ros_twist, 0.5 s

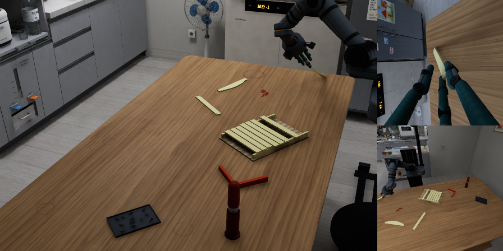R 471 -376 127, -34 -62 -71, -59 73 -35, 30. Base. Camera 183 1760 945, 35 -80 -49, -92 -39 -2

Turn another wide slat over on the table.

twist: {linear: {x: 0.019, y: 0.037, z: -0.111}, angular: {x: 0.44, y: -0.25, z: 0.00}}
gripper: {position: 0.028}
cmd_vel: {linear: {x: 0.000, y: 0.000}, angular: {z: 0.000}}
